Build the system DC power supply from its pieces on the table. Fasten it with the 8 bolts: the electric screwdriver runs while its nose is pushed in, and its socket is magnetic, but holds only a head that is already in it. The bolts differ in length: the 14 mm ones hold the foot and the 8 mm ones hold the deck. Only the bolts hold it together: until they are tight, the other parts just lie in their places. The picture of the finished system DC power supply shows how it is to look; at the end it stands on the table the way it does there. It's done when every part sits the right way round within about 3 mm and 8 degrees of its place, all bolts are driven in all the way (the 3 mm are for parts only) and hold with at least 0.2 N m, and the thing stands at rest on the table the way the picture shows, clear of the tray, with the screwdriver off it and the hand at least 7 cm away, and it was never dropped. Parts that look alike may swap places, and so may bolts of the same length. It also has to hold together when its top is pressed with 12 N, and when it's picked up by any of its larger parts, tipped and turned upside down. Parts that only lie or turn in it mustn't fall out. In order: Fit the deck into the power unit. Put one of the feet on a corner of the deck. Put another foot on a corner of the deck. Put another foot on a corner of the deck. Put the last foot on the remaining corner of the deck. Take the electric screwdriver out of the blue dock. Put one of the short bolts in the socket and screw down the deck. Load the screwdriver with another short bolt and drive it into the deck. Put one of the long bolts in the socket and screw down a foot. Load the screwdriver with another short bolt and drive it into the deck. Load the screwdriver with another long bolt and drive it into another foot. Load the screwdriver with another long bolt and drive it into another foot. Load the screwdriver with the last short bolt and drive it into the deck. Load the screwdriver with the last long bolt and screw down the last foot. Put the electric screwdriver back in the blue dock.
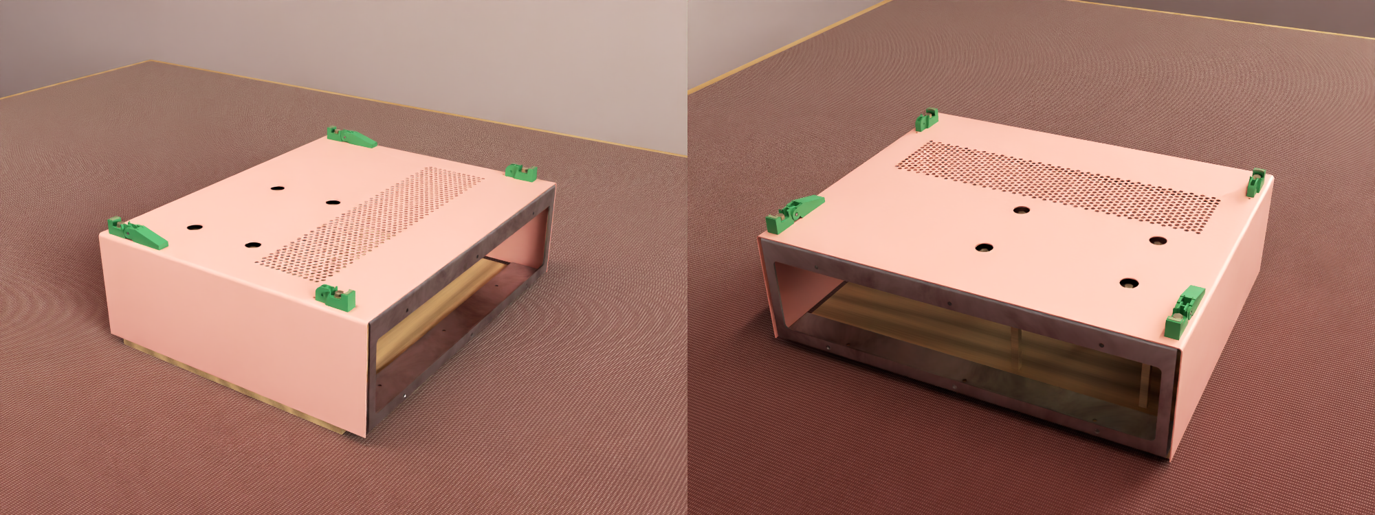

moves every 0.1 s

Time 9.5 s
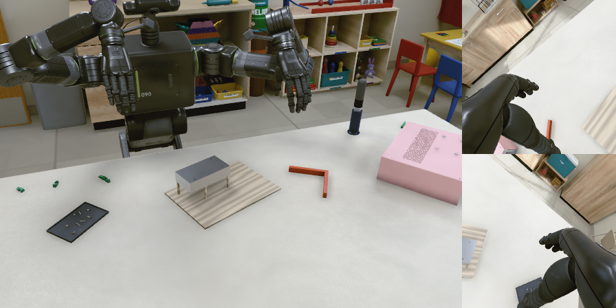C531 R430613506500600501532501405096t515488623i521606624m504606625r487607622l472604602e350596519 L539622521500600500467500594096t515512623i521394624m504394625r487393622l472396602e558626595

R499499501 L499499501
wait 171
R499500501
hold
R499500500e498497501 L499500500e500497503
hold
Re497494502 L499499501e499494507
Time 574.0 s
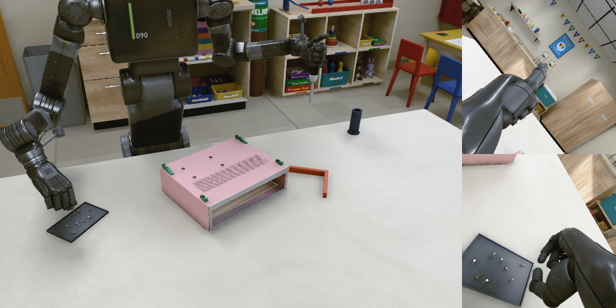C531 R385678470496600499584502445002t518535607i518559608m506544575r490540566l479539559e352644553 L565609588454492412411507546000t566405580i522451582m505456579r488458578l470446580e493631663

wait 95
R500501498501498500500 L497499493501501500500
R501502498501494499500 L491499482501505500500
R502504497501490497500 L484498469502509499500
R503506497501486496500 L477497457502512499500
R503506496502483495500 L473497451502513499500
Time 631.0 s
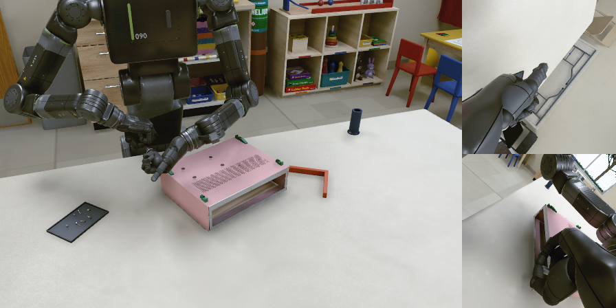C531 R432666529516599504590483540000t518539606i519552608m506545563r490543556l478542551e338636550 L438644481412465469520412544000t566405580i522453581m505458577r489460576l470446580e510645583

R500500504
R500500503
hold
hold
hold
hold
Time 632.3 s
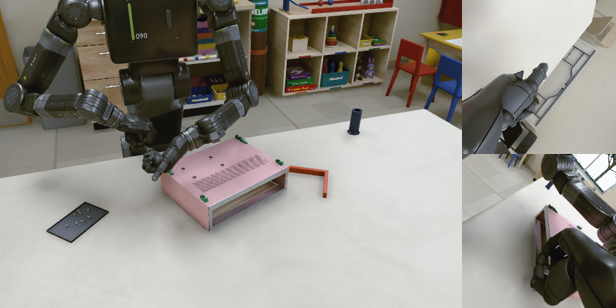C531 R431667530516599504590483540000t518540606i519552608m506545563r490543556l478542551e337635550 L438644481412465469520412544000t566405580i522453581m505458577r489460576l470446580e510645583

hold
Rt500498500i500502500
Rt500497500i500503500
Rt500495500i500504500
Rt500497500i499506500m500499505r500500503l501498502 Li500501497
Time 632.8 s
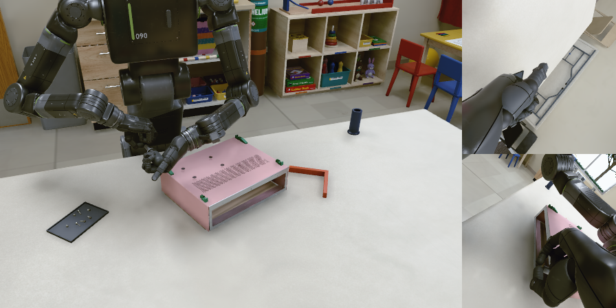C531 R431667530516599504590483540000t518536606i519555608m506545563r490543556l478542551e337635550 L438644481412465469520412544000t566405580i522453581m505459577r489460576l470447580e510645583

Ri499504500m500498507r500499504l500499503
Rm500499509r500498507l501498506
Rm500500506l500499503
Rm500500502r500500503l501498503
Rm500500502r500500502l500499503
Rr500500502
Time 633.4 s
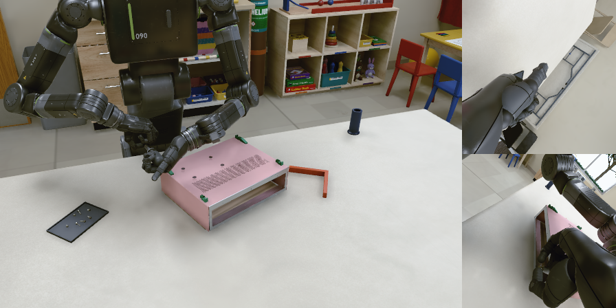C531 R431667530516599504590483540001t518535606i518559608m506543572r490541563l479539557e337635550 L438644481412465469520412544000t566405580i522453581m505459577r489460576l470447580e510645583

hold
Rm500501501r500500502l500500501
hold
hold
hold
Rr500499500
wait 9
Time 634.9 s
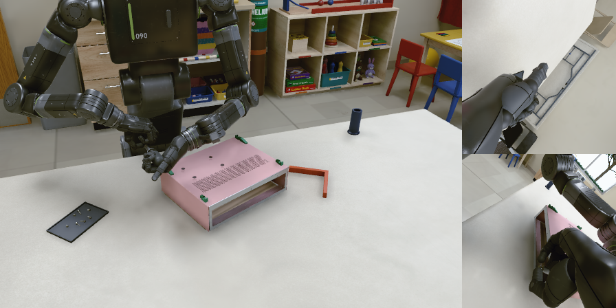C531 R431667530516599504590483540002t518535606i518559608m506544574r490540566l478539559e337635550 L438644481412465469520412544000t566405580i522453581m505459577r489460576l470447580e510645583

hold
hold
hold
hold
hold
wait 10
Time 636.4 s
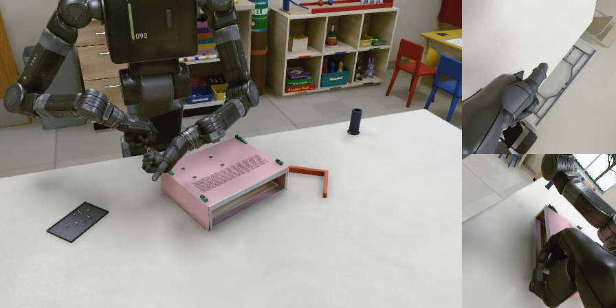C531 R431667530516599504590483540002t518535606i518559608m506544574r490540566l478539559e337635550 L438644481412465469520412544000t566405580i522453581m505459577r489460576l470447580e510645583

hold
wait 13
L503497496
L505494491
L511488492496502499500
L517484497491503499500
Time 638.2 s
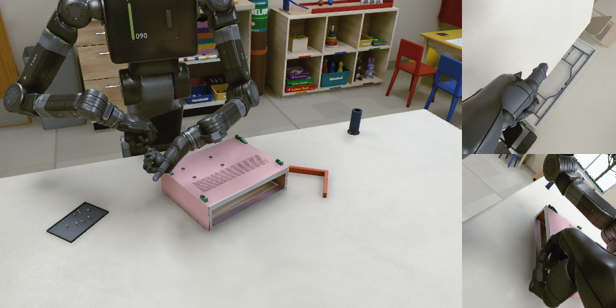C531 R431667530516599504590483540002t518535606i518559608m506544574r490540566l478539559e337635550 L440642479411464471520413545000t566405580i522453581m505459577r489460576l470447580e511644581

L524479501487505498500
L529475504484506498500
L532472504483506498500
R500499501 L532472504482506498500
R497497507 L531471503482507497500
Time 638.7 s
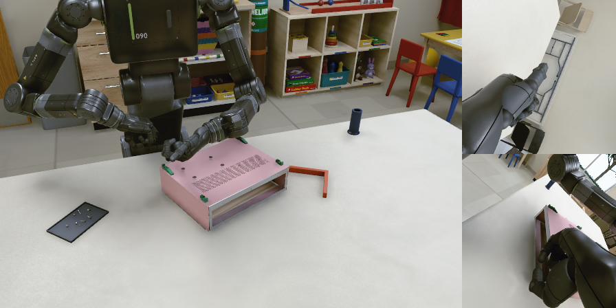C531 R431667530516599504590483540002t518535606i518559608m506544574r490540566l478539559e337635550 L454630481408462490522428566000t566405580i522453581m505459577r489460576l470447580e517642580

R495494512 L530472503482507497500
R503492505499504501500 L531471504481506498500
R515492491498509503500 L530472506481506498500
R528496477497512503500 L529474509482507498500
R536501468497512503500 L527477513482507498500
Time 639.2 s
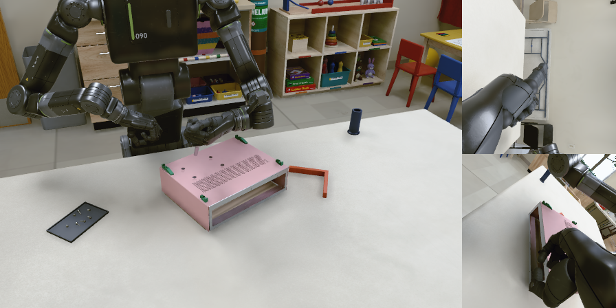C531 R436664528514599500594487530002t518535606i518559608m506544574r490540566l478539559e341638549 L469616484407467512528452583000t566405580i522453581m505459577r489460576l470447580e522638577

R539503465497512503500 L522483520482507498500
R539502464497512503500t500499500i500501499e545513483 L518488528481507498500
R537503465496512503500 L513495538482507498500
R538504465496511502500 L510501546482506497500r500500497
R538504465496512502500 L507505550481506497500
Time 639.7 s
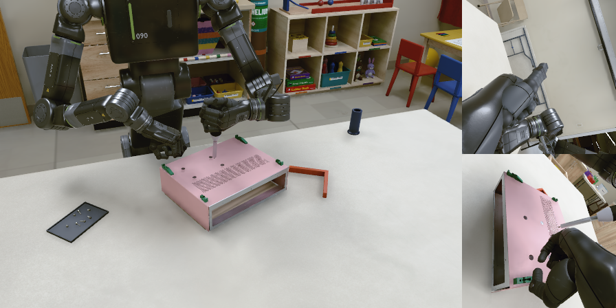C531 R456666509508599493599493511003t518534606i518560607m506544574r490540566l478539559e364643540 L478613501408478532537479591000t566405580i522453581m505459577r489460576l470447580e526639584

R536503466496512502500 L505504549481507498500
R530503471497511502500 L504506548482507498500i500501497
R522503478497509502500 L503510546483506498500
R512501488498506501500 L502516534488505498500m500500496r500500497
L500519518493503499500
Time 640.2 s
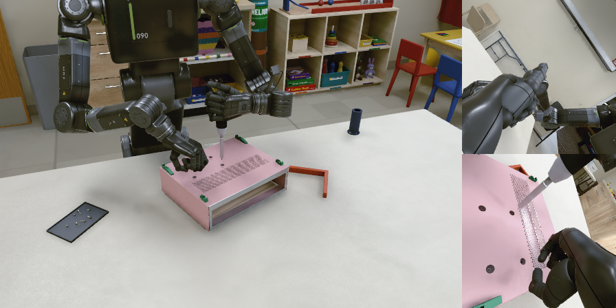C531 R470668496502599488600497494003t518534606i518560607m506544574r490540566l478539559e380643535 L481618524411492545545504589000t566405580i522454581m505459577r489460576l470447580e526643599

L500514506
L499506501499501499500r500500497
R499500500
hold
hold
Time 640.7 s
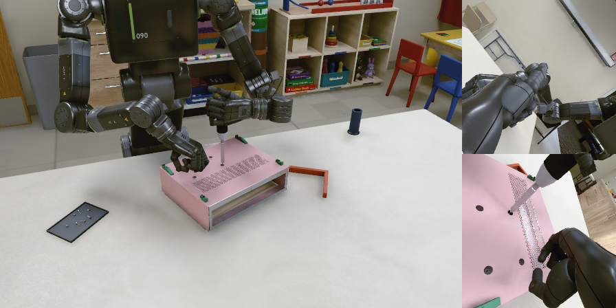C531 R470668496502599488600497494003t518534606i518560607m506544574r490540566l478539559e380643535 L481622525412494547546506588000t566405580i522454581m505459577r489461575l470447580e525643600

L499499501499500499500
hold
hold
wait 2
L498498500499500500500
hold
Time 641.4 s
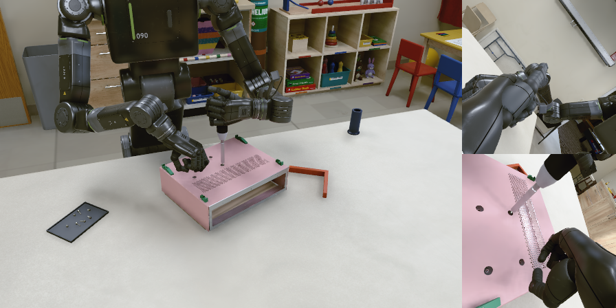C531 R470668496502599488600497494003t518534606i518560607m506544574r490540566l478539559e380643535 L481622525412494547546507588000t566405580i522454581m505459577r489461575l470447580e525643600

hold
hold
hold
hold
hold
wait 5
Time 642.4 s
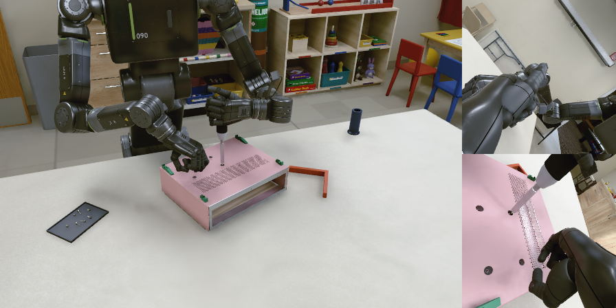C531 R470668496502599488600497494003t518534606i518560607m506544574r490540566l478539559e380643535 L481622525412494547546507588000t566405580i522454581m505459577r489461575l470447580e525643600

hold
hold
hold
hold
hold
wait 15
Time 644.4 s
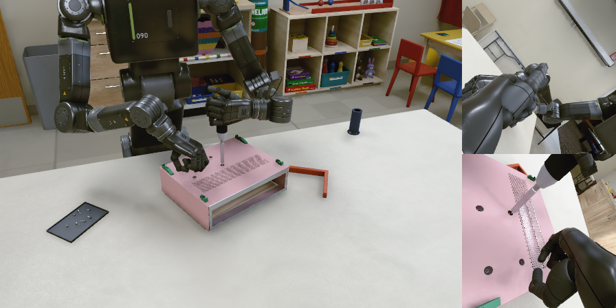C531 R470668496502599488600497494003t518534606i518560607m506544574r490540566l478539559e380643535 L481622525412494547546507588000t566405580i522454581m505459577r489461575l470447580e525643600

hold
hold
hold
hold
hold
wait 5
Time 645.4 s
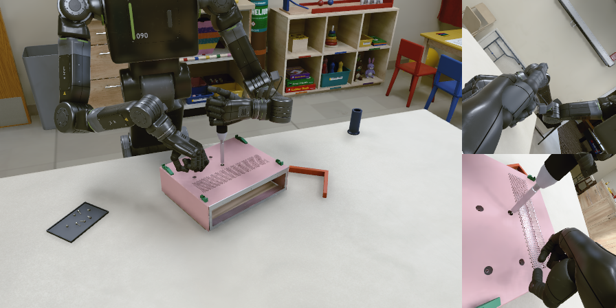C531 R470668496502599488600497494003t518534606i518560607m506544574r490540566l478539559e380643535 L481622525412494547546507588000t566405580i522454581m505459577r489461575l470447580e525643600

hold
hold
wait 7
L500499501
L500501502
L500503502
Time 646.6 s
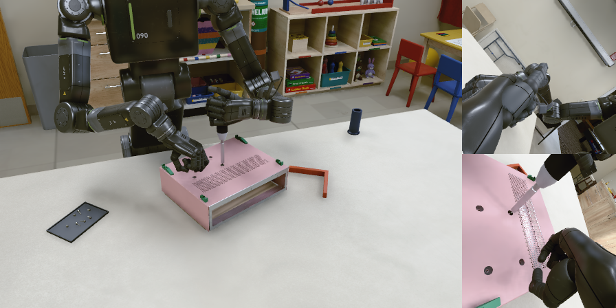C531 R470668496502599488600497494003t518534606i518560607m506544574r490540566l478539559e380643535 L481623526412494547546507588000t566405580i522454581m505459577r489461575l470447580e525643600

L499503502
L499502501
L500501501
hold
hold
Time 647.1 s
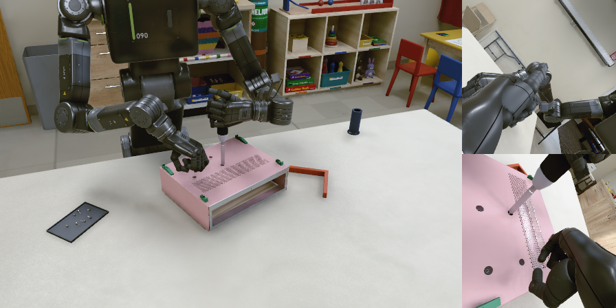C531 R470668496502599488600497494003t518534606i518560607m506544574r490540566l478539559e380643535 L482624526412494547546507588000t566405580i522454581m505459577r489461575l470447580e524643600

L499500501i500501497
L499501501
L499499500
L499498500
hold
Li500501496r500500497
hold
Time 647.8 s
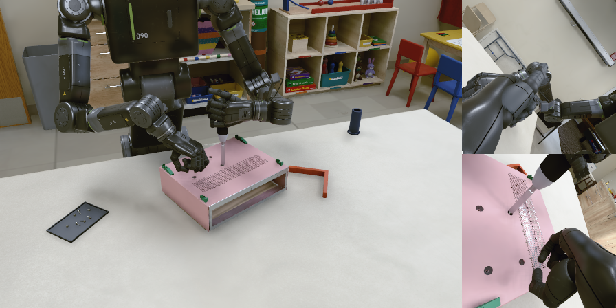C531 R470668496502599488600497494003t518534606i518560607m506544574r490540566l478539559e380643535 L482624526412494547546507588000t566405580i522454580m505459577r489461575l470447580e525643600

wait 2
Lr500500497
hold
L498500500
L497500501
hold
L497500501r500500497
